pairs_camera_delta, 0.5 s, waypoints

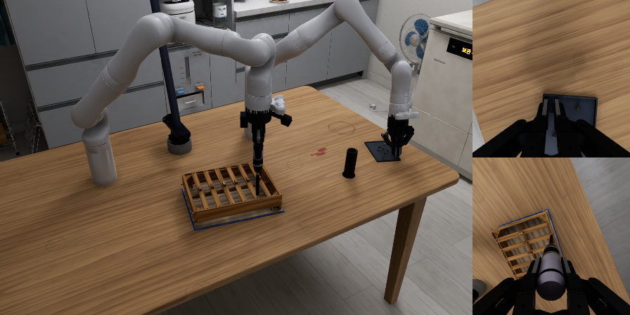R 66 -26 1307, 2 83 55, -3 55 -83, 31. L 634 -30 1705, 6 95 30, -99 10 -13, 8. Camera 955, -1 -84 -55

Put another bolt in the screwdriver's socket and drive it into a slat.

R: position x=+0 y=+3 z=+0 grip=-10 | L: position x=-1 y=+7 z=+5 grip=+1
